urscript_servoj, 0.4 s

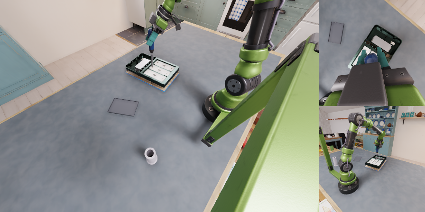R joints 21 16 14 99 16 59 -93, 476 26 221, 36 42 -83, 78 -63 3, 31. Camera 27 448 533, 36 -41 -84, -75 -67 0
servoj([0.3730, 0.2767, 0.2523, 1.7352, 0.2749, 1.0228, -1.6172])
rq_move(170)

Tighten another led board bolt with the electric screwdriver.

servoj([0.3721, 0.2719, 0.2532, 1.7399, 0.2767, 1.0208, -1.6156])
rq_move(255)
